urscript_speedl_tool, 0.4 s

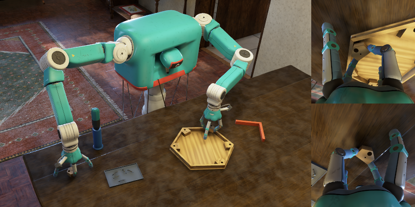R -308 1085 1008, 0 100 -1, -38 1 92, 34, tips 0 -23 123, 76 0 122, 0 24 123, -75 0 122. L 308 1055 1277, 0 100 1, 90 0 -43, 34, tips 0 23 123, 83 0 119, 0 -25 123, -75 0 122. Base. Camera 1104, 2 58 81, 100 -4 0

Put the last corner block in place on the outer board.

speedl(in_tool([0.000, 0.000, 0.000, 0.00, 0.00, 0.00]), a=5) # right
rq_move(216) # right
set_thumb([0.000, 0.000, 0.000]) # right
set_index([0.000, 0.000, 0.000]) # right
set_middle([0.000, 0.000, 0.000]) # right
set_ring([0.000, 0.000, 0.000]) # right
speedl(in_tool([0.001, 0.005, 0.039, 0.01, -0.01, -0.05]), a=5) # left
rq_move(216) # left
set_thumb([0.000, 0.000, 0.000]) # left
set_index([0.000, 0.000, 0.000]) # left
set_middle([0.000, 0.000, 0.000]) # left
set_ring([0.000, 0.000, 0.000]) # left
set_base([0.000, 0.000, 0.000])
